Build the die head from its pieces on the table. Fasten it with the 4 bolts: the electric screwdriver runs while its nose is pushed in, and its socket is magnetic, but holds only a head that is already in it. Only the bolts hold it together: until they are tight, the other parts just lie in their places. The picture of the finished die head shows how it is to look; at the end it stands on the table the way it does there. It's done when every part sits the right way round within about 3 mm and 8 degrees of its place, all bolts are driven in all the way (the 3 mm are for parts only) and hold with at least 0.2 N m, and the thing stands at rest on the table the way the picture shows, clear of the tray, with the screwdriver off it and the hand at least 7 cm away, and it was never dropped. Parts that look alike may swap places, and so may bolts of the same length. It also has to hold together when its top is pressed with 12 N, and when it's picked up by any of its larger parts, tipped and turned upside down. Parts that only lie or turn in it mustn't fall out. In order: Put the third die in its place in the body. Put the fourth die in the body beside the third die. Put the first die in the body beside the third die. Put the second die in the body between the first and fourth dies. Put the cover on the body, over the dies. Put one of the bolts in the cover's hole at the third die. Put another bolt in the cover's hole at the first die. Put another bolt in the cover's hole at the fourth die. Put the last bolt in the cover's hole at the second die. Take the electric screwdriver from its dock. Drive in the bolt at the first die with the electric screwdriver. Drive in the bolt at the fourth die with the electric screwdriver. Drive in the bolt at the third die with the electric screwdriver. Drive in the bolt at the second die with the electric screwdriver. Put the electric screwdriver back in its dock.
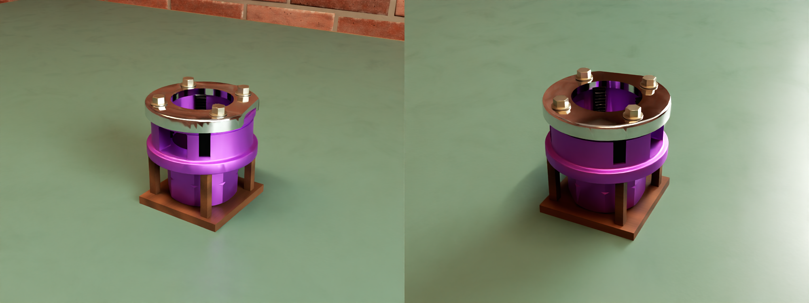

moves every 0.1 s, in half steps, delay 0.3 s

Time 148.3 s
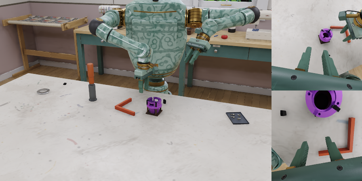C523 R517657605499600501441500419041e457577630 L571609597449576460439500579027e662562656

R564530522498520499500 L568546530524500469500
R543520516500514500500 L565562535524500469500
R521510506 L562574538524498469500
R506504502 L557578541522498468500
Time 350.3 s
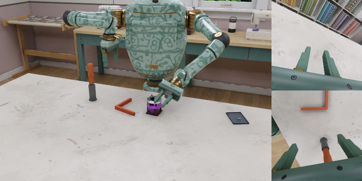C523 R468620616498600501457500410096e410565659 L529643537439531427420477556031e614588613

L601556513516528455500
L612554516518522456500e531492513
L624552520521518454500e527494513
L631548523523514455500e525494512
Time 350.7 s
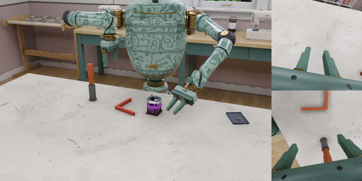C523 R468619616498600501457500410096e410565659 L546655538437556446433495574031e622588616

L634542527524510456500e524494510
L634534531526506459500
L627524533526502463500e520494510
L622516535525500465500
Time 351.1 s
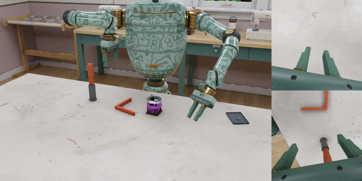C523 R468619616498600501457500410096e410565659 L573666542454581464443504582031e628587619

L615510536524498469500e514498508
L601504533522496472500
L590502533521494476500e510500506
L574496530519494480500
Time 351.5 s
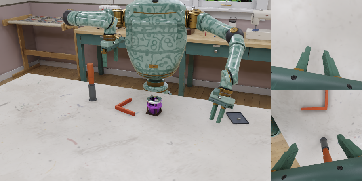C523 R468619616498600501457500410096e410564659 L601671549478596481446504584031e633585622

L558496526515496485500e508500506
L546496521512496487500
L531496515508496490500
L516496509
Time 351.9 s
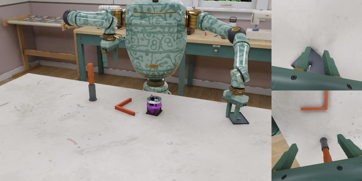C523 R468619616498600501457500410096e410564659 L620671556494600495443501582031e635585623

L507498505
hold
hold
hold
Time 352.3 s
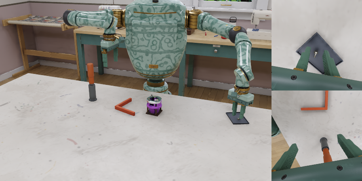C523 R468619616498600501457500410096e410565659 L626671559500600499441500581031e636584624

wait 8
L500500500501500498495
L500504500
L499508502500498500495
L499510502
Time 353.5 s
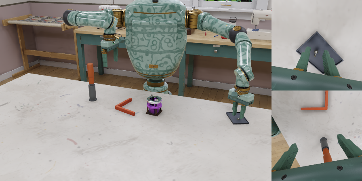C523 R468619616498600501457500410096e410565659 L626671559500600499441500581031e636584623

L500510500
L500510500
L501510503
L501510503
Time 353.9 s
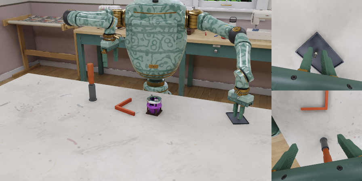C523 R468619616498600501457500410096e410565659 L626673559500600500440500580021e635586623

L500510500
hold
L499504502
L499502502
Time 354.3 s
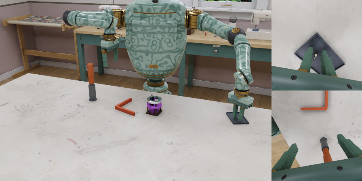C523 R468619616498600501457500410096e410565659 L626675559500600500440500580021e635587623

L499502502
L500504500
L500500500500500500480
hold
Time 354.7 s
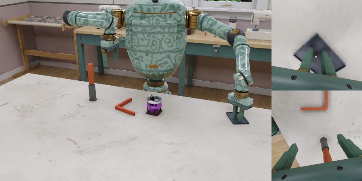C523 R468619616498600501457500410096e410565659 L626676559500600500440501580021e634588623

hold
hold
hold
hold
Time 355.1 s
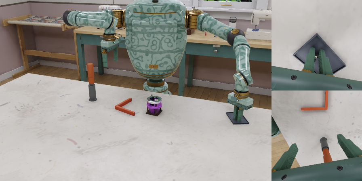C523 R468619616498600501457500410096e410565659 L626676559500600500440500580011e634588623

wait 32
L500498500
L495484502
L485468505500502504500
L458466513500508511500
L428470522499512519500
L411474526497514523500
L405474526496516524500
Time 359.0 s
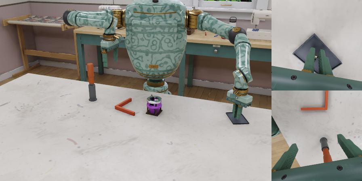C523 R468619616498600501457500410096e410565659 L621671560497600499443499582011e637584624

L404472528496516526500
L402472529494514526500
L404474530494514526500
L402472529494516526500
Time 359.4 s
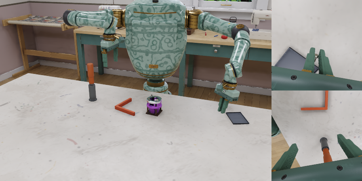C523 R468619616498600501457500410096e410565659 L604666565482598498452493587011e640583626

L402472529494514526500
L404474530492514525500
L404474530491514527500
L402472527489514526500e492506494
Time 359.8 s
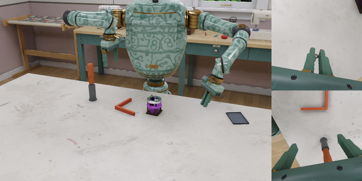C523 R468619616498600501457500410096e410565659 L580659572462592496465489593011e642583628

L402472529490512524500
L400472528490512524500
L402474527488512525500
L402474527488512525500
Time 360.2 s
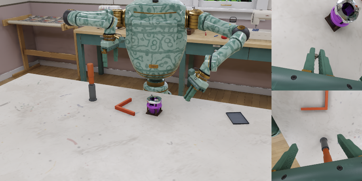C523 R468619616498600501457500410096e410564659 L559654578445584494476491597011e640585627

L410474526488510523500
L418478525489510521500
L443494518491506516500
L470510509496502509500
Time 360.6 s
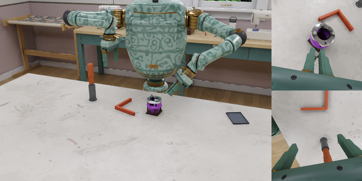C523 R468619616498600501457500410096e410564659 L538648583431572493486496599011e635589624

L488510504498502504500
hold
hold
hold
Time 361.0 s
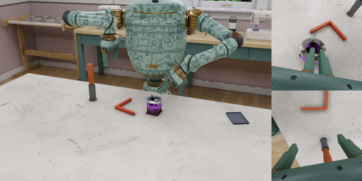C523 R468619616498600501457500410096e410564659 L530648586425566493490499599011e632593623

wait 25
L499500502
L497504503
L494508504
L494508504
L494508504
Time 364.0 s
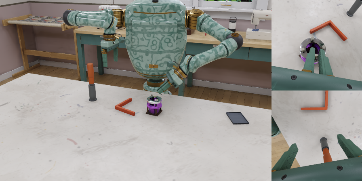C523 R468619616498600501457500410096e410564659 L529649586426566493490499599011e632593623

L494508504499500502500
L496508505
L497506503
hold
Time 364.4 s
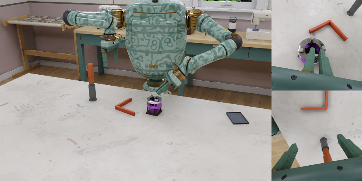C523 R468619616498600501457500410096e410564659 L528651587425566493490499599011e631595623

L500502500
L500504500
L499504502499500502500
L499502502499500508500
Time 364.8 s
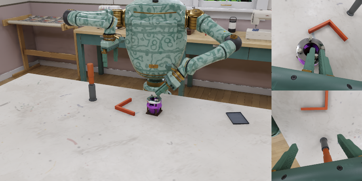C523 R468619616498600501457500410096e410564659 L527652587425566493490499599011e630595623

L501500503498500514500
L506500502496500524500
L506498502496500531500
L506496502497500533500
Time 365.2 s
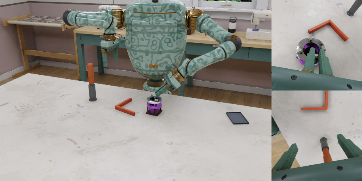C523 R468619616498600501457500410096e410564659 L527653587423563493490499599011e632598624

L506498502498500532500
L506498500498500532500
L506500500496500531500
L506500500497498529500
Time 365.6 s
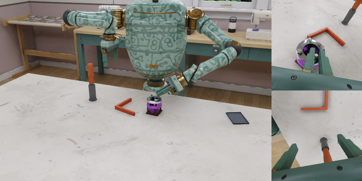C523 R468619616498600501457500410096e410565659 L528652587411544491490499600011e635610633

L504502500497498523500
L504504500498500514500
L502504501500500506500
L502504501
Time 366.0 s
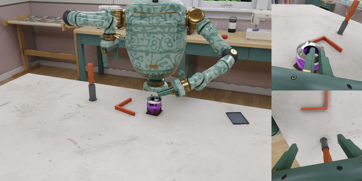C523 R468619616498600501457500410096e410564659 L530652587404526491490499599011e634620640

hold
hold
hold
hold
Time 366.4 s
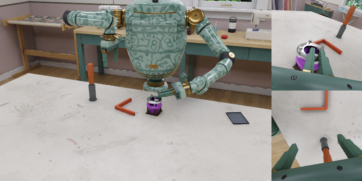C523 R468619616498600501457500410096e410564659 L530653587402519490490499599011e632623643

hold
L500500500500500500515
L500500500500500500508
hold
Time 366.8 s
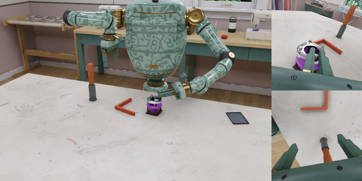C523 R468619616498600501457500410096e410564659 L530653587402519490490499599011e632623643

hold
hold
hold
hold
